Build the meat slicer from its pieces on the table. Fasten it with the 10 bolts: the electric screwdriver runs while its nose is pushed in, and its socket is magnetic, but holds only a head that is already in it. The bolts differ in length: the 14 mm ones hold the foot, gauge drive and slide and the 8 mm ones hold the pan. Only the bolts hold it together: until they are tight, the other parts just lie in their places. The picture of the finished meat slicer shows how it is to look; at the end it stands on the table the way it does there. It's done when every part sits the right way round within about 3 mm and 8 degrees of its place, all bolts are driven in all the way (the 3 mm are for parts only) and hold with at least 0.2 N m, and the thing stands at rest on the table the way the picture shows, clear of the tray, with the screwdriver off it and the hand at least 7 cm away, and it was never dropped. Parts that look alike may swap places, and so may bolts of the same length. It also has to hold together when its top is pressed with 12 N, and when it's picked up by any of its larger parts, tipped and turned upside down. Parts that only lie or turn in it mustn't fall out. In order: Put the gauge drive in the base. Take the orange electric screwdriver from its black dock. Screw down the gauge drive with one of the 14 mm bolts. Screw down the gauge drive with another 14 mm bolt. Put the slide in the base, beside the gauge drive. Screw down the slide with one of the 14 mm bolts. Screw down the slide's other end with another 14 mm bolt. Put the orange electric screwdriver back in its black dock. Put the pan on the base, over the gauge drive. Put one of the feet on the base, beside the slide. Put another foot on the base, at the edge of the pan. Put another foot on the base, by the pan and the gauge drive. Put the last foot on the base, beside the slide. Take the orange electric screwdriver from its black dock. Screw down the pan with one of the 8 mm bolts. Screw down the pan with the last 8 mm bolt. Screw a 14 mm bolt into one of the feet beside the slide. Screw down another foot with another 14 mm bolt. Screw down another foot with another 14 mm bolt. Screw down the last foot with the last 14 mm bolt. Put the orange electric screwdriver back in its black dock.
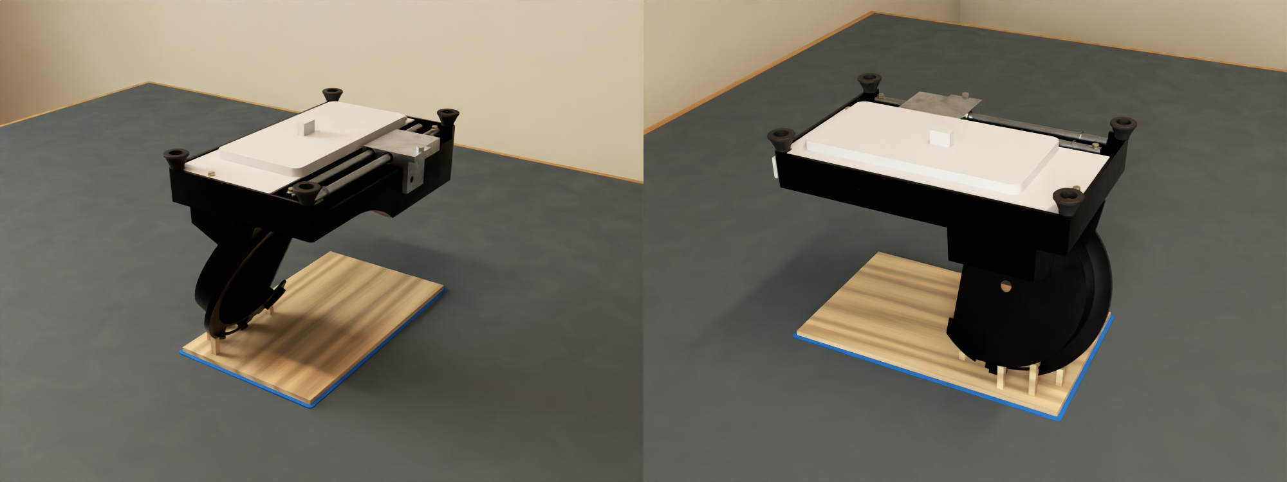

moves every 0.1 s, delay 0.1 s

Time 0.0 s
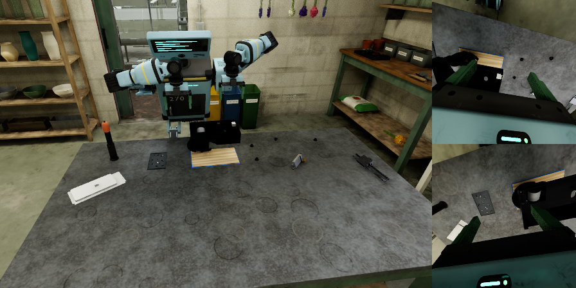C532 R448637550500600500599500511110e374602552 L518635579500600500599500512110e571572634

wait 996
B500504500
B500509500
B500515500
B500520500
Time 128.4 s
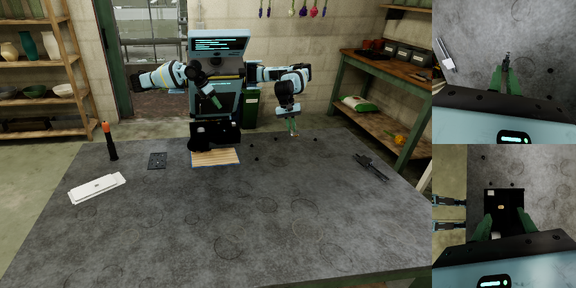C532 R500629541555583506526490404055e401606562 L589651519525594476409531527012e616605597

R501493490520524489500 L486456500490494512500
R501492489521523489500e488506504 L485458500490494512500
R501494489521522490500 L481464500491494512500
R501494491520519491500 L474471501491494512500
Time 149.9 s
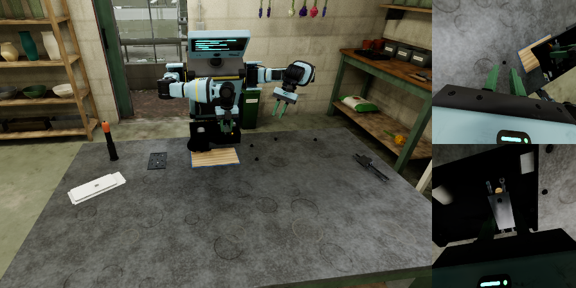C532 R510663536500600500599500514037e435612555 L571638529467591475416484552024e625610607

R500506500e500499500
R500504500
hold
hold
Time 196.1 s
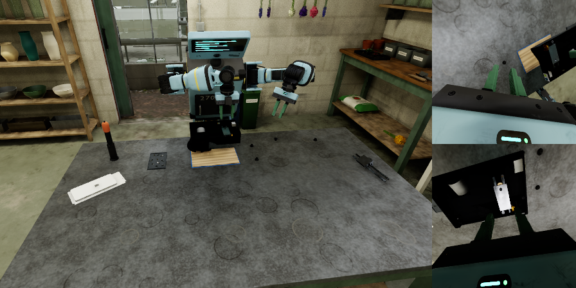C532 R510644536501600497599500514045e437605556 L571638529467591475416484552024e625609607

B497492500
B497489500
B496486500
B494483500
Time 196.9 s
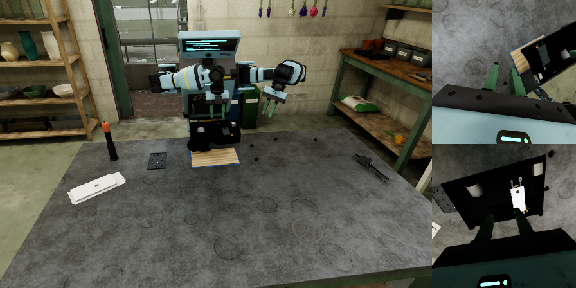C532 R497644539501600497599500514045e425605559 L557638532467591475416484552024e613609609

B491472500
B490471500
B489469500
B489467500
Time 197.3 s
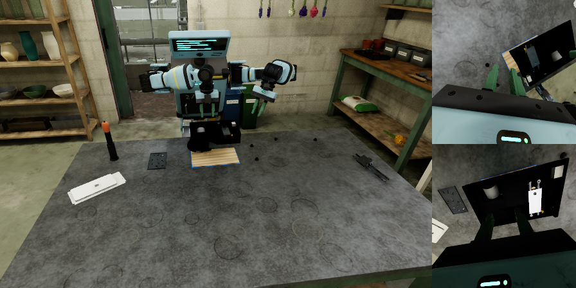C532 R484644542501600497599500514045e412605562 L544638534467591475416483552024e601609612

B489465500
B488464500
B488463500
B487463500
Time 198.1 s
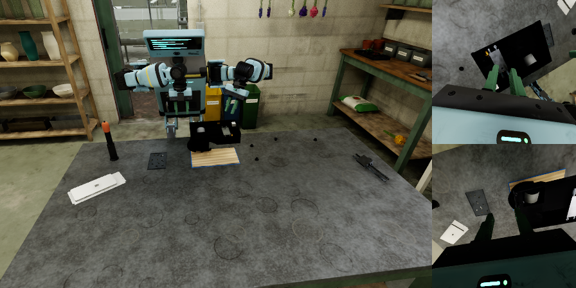C532 R450644549501600497599500514045e379605569 L511638541467591475416484552024e567609619

B487461500
B487461500
B487462500
B487463500
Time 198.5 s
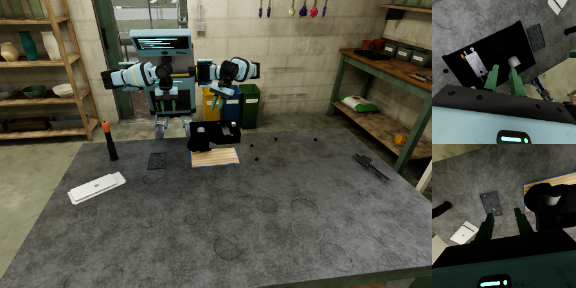C532 R432644553501600497599500514045e361605572 L493638545467591475416484552024e550609623

B488464500
B488465500
B489466500
B489468500
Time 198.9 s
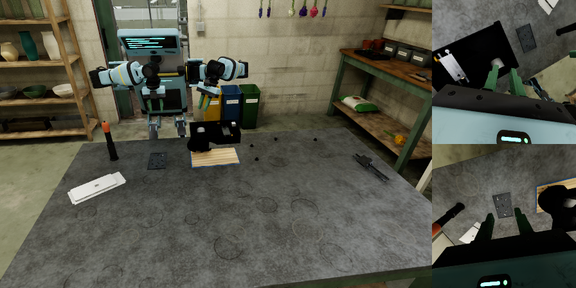C532 R416644556501600497599500514045e344605576 L476638549467591475416484552024e533609626

B489469500
B490471500
B491474500
B492476500
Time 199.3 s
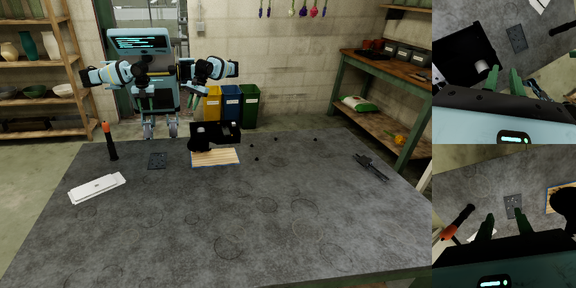C532 R402643559501600497599500514045e330605579 L462638552467591475416484552024e519609629

B493478500
B494480501
B494483500
B495485500
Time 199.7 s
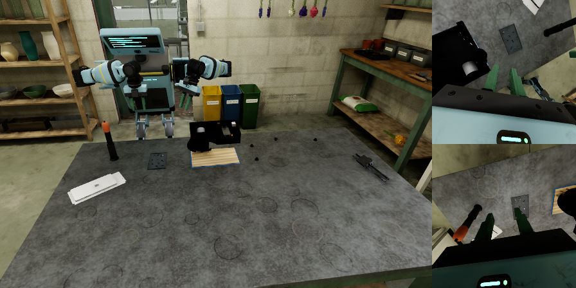C532 R392644561501600497599500514045e320605581 L453638554467591475416484551024e508609631

B496488500
B497491500
B498494500
B499496500
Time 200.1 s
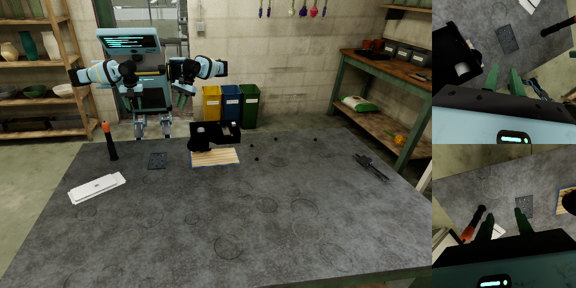C532 R387644562501600497599500514045e314605582 L448638555467591475416484551024e503609633

hold
hold
hold
hold
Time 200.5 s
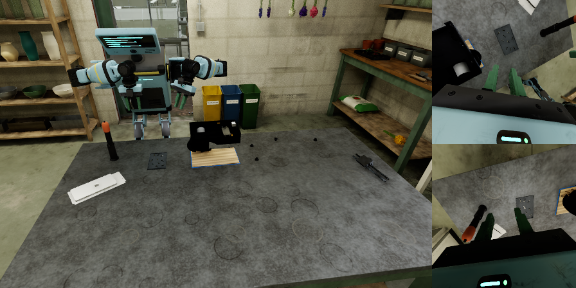C532 R387644562501600497599500514045e313605582 L447638555467591475416484551024e502609633

hold
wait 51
L500500500500500500505
R497500498500501500500 L497501499499501501500
R491499495500502499500 L493502499499502502527
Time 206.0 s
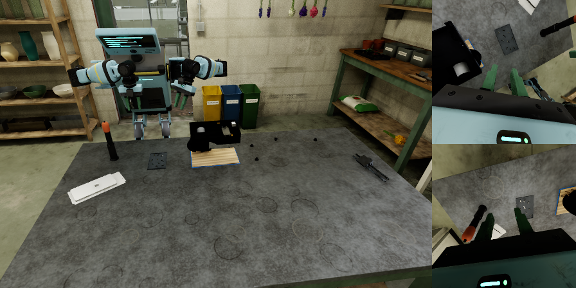C532 R386644562501600497599500514045e313605582 L447638555467591475416484552029e502609633

R481499490499505497500 L485506497497503504500
R471499485499508496500 L476510495495505507519
R463498480499510495500 L469512494494508510500
R459497477499511493500 L464512493493509512500
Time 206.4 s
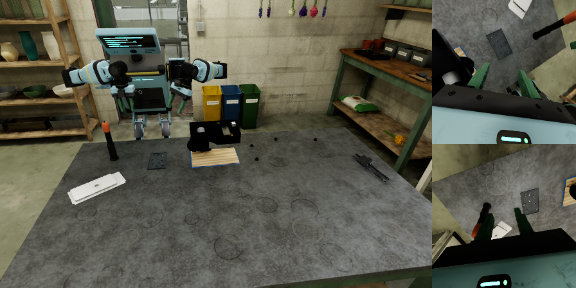C532 R376643557505600496600495504045e305606582 L439641553458586473421480558062e502612632

R457497476499512493500 L463513492491509512500
R455497475499513494500 L462513491490508512500
R456497475500512493500 L462513492491508512500e496516492
R456497474500512493500e465505511 L462513493490508512500
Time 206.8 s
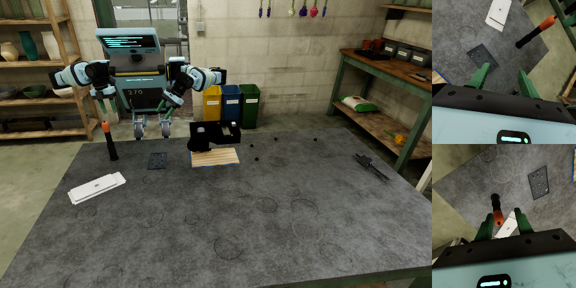C532 R357642546514599492598485486045e286610584 L422647550439573469434475571062e501620628

R456497475500512493500 L462513494490508512500
R456495475500512493500 L462512495490508512500
R455496474501512493500 L463513494489507512500
R455497474501512493500 L462514494489506512500
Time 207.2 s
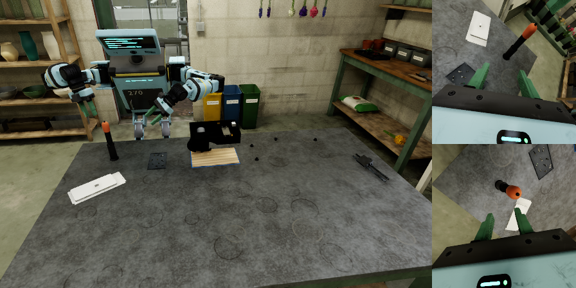C532 R337640535524597489591474468045e272612589 L405653547424556468448476582062e497629624

R456496475501512493500 L463514493489506512500
R456496477501512493500 L463513493488506512500e482531489
R459497479501511493500 L464513493488505512500
R462497480501510493500 L463513493488504512500
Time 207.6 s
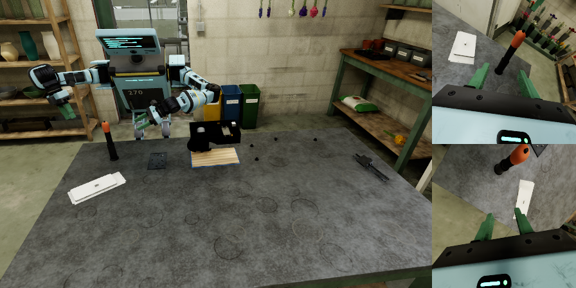C532 R315638524533593486579464450045e262615594 L387659544411532468461484591062e488646618

R472500484501507495500 L463514495488504512500
R482499489501505497500 L463511495488504512500
R491499494 L466511495488503511500
R497499497500501500500 L470510496489502510500
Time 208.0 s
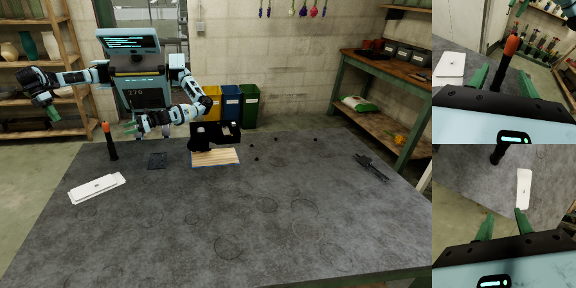C532 R306638519538591484573461444045e261616595 L372664542406513469468493594062e478661616

L477509497492502508500
R500500500 L485506497495501505500
L492503498
L497501500499500501500
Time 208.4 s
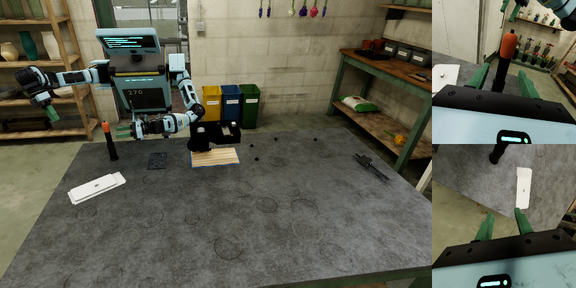C532 R306638518537591484572461443045e262615595 L363667541404500471471499596062e464675617

hold
hold
hold
hold
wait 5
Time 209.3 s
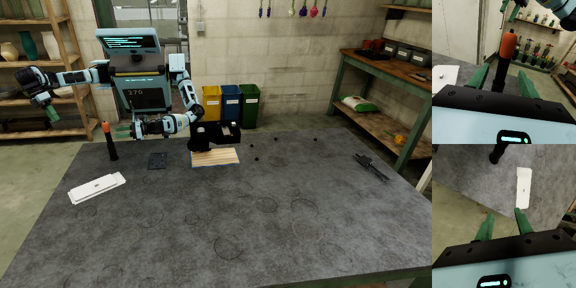C532 R306638518537591484572461443045e262615595 L363667541404500471471500596062e463676617

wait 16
L498500499
L495500497
L489500496
L483500495
L479500494
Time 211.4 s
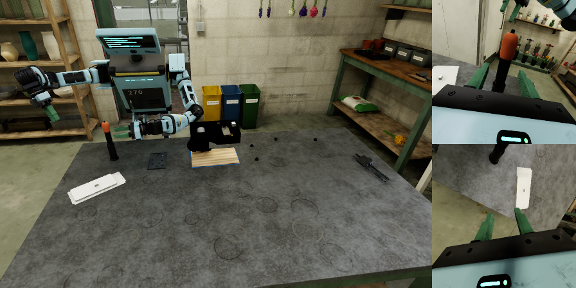C532 R306638519537591484573461443045e262615595 L361667540404500471471500596062e461675615

L479501493
L481501494
L485500495
L489500497
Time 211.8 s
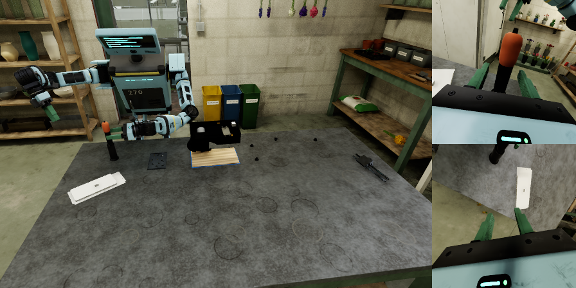C532 R306638518537591484573461443045e262615595 L352668537404500471471500596062e453675612

L493500498
hold
L499500500
hold
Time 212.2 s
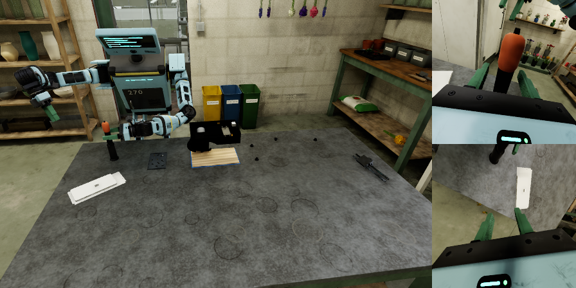C532 R306638518537591484573461443045e262615595 L348668536404500471471500596062e450674611

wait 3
L500500500500500500460
L500500500500500500460
L500500500500500500460
L500500500500500500460
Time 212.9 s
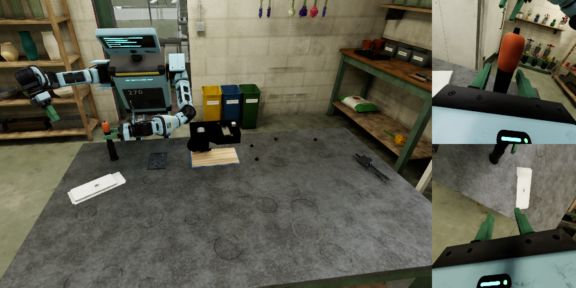C532 R306638518537591484572461443045e262615595 L348668536404500471471500596047e450674611

L500500500500500500468
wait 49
L500499500
L500497500
L501492500
L501485500
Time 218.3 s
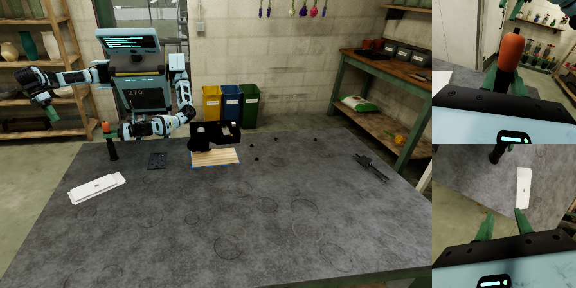C532 R306638518537591484572461443045e262615595 L348668536404500471471500596029e450674611

L500478500
L499471500
L500465500
L502461501
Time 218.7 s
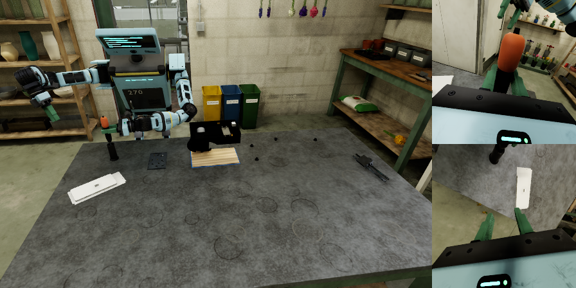C532 R306638518537591484572461443045e262615595 L348659536404500471471500596029e453669608

L502460501
L500464500
L499472500
L499480500
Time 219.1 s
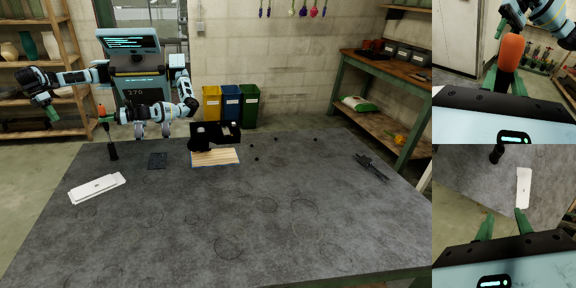C532 R306638518537591484573461443045e262615595 L349642536404500471471500596029e456658604

L500488500
hold
hold
hold
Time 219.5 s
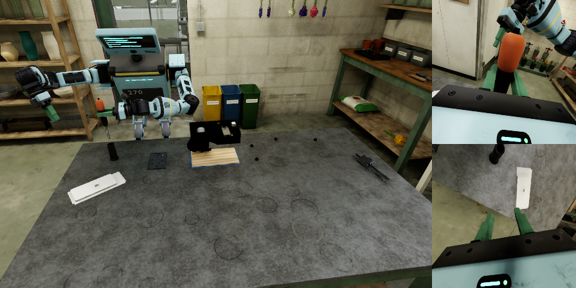C532 R306638518537591484573461443045e262615595 L348637536404500471471500596029e457654602

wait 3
B500503500
B500507500
B500512500
B500516500
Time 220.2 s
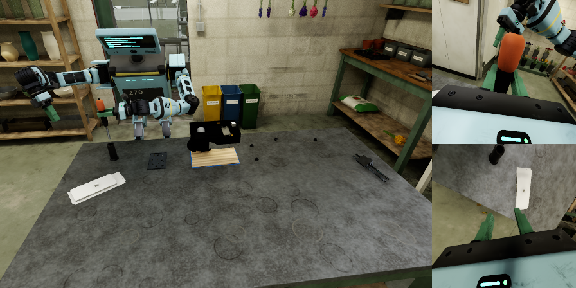C532 R307638519537591484572461443045e263615595 L349637536404500471471500596029e458654602

B500519500
B499522500
B499525500
B499529500
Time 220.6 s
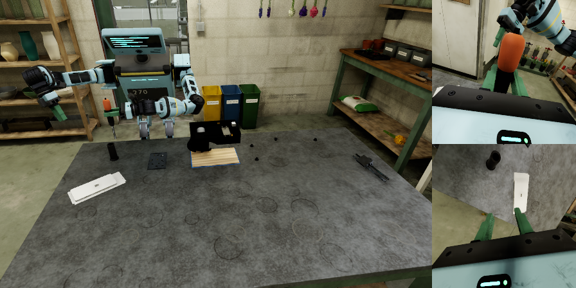C532 R315638520537591484572461443045e271615596 L358637537404500471471500596029e466654604

B500532500
B500533500
B500534500
B499536501
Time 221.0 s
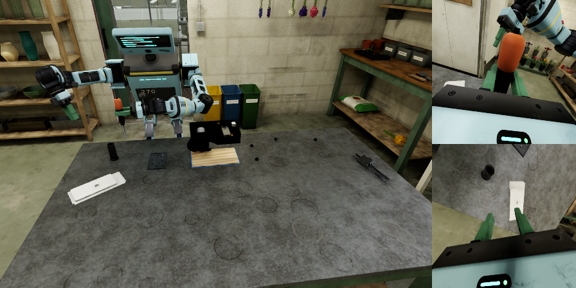C532 R329638521537591484573461443045e285615598 L372637539404500471471500596029e480654605

B499537501
B499538500
B499537500
B500537500
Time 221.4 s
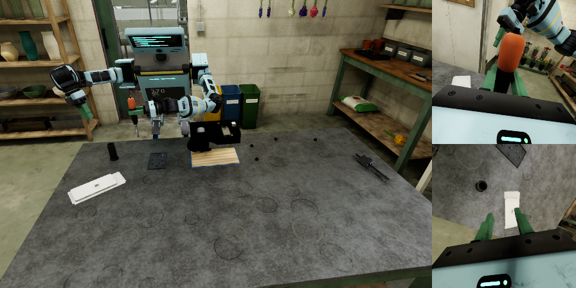C532 R348638524537591484573461444045e305615600 L390637542404500471471500596029e500654608

B500536500
B499534500
B499532500
B500530500
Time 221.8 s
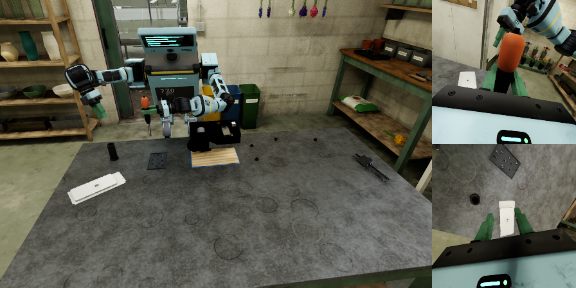C532 R363638526537591484573461444045e320615603 L406637544404500471471500596029e516654610

B500527500
B499524500
B499521500
B500517500
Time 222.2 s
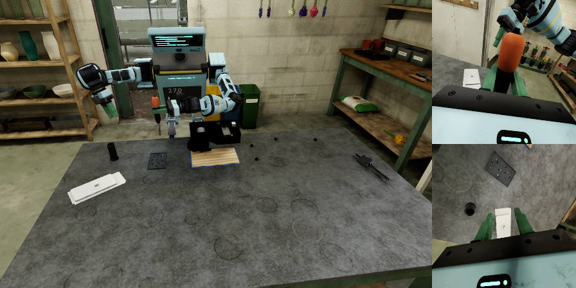C532 R374638527537591484573461444045e329615604 L416637545404500471471500596029e524654612

B500513500
B500509500
B500506500
hold
